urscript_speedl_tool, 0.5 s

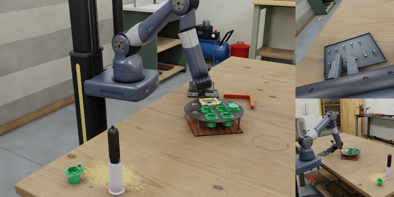R 245 621 1626, 11 50 86, 99 0 -13, 12. Base. Camera 652, -1 38 93, 100 2 0

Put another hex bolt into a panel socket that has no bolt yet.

speedl(in_tool([-0.007, -0.001, 0.006, 0.00, 0.00, 0.00]), a=5)
rq_move(227)
set_base([0.000, 0.000, 0.000])
